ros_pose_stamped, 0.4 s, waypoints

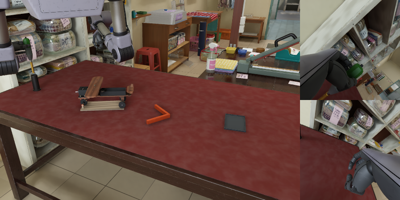R 450 -300 1002, 0 0 -100, 100 0 0, 5, tips 16 32 108, 22 60 110, 5 44 74, -11 40 66, -27 38 60. L 599 89 1049, 26 -97 -4, -96 -25 -6, 27, tips 16 -25 124, 22 -67 125, 5 -67 125, -13 -66 122, -31 -62 110. Base. Camera -1049 285 1391, 76 -49 -43, -54 -84 -1
right_pose: {position: {x: 0.4502, y: -0.2996, z: 1.0017}, orientation: {x: -0.707, y: -0.708, z: 0.001, w: 0.000}}
right_gripper: {position: 0.0048}
right_thumb: {thumb_x: 0.0156, thumb_y: 0.0323, thumb_z: 0.1083}
right_index: {index_x: 0.0221, index_y: 0.0601, index_z: 0.1096}
right_middle: {middle_x: 0.0050, middle_y: 0.0439, middle_z: 0.0737}
right_ring: {ring_x: -0.0113, ring_y: 0.0403, ring_z: 0.0657}
right_little: {little_x: -0.0271, little_y: 0.0377, little_z: 0.0596}
left_pose: {position: {x: 0.5988, y: 0.0888, z: 1.0493}, orientation: {x: 0.558, y: -0.458, z: 0.562, w: 0.404}}
left_gripper: {position: 0.0271}
left_thumb: {thumb_x: 0.0157, thumb_y: -0.0250, thumb_z: 0.1241}
left_index: {index_x: 0.0223, index_y: -0.0673, index_z: 0.1254}
left_middle: {middle_x: 0.0050, middle_y: -0.0668, middle_z: 0.1250}
left_ring: {ring_x: -0.0125, ring_y: -0.0665, ring_z: 0.1219}
left_little: {little_x: -0.0311, little_y: -0.0617, little_z: 0.1096}
base: {forward: 0.0000, left: 0.0000, turn_left: 0.000}

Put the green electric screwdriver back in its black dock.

right_pose: {position: {x: 0.4508, y: -0.2994, z: 1.0020}, orientation: {x: -0.707, y: -0.708, z: 0.001, w: 0.000}}
right_thumb: {thumb_x: 0.0156, thumb_y: 0.0318, thumb_z: 0.1082}
right_index: {index_x: 0.0224, index_y: 0.0602, index_z: 0.1096}
right_middle: {middle_x: 0.0050, middle_y: 0.0439, middle_z: 0.0734}
right_ring: {ring_x: -0.0114, ring_y: 0.0401, ring_z: 0.0654}
right_little: {little_x: -0.0271, little_y: 0.0377, little_z: 0.0597}
left_pose: {position: {x: 0.5992, y: 0.0888, z: 1.0501}, orientation: {x: 0.558, y: -0.457, z: 0.563, w: 0.404}}
left_gripper: {position: 0.0123}
left_thumb: {thumb_x: 0.0207, thumb_y: -0.0569, thumb_z: 0.1121}
left_index: {index_x: 0.0213, index_y: -0.0484, index_z: 0.1194}
left_middle: {middle_x: 0.0050, middle_y: -0.0574, middle_z: 0.1216}
left_ring: {ring_x: -0.0145, ring_y: -0.0637, ring_z: 0.1215}
left_little: {little_x: -0.0321, little_y: -0.0615, little_z: 0.1096}
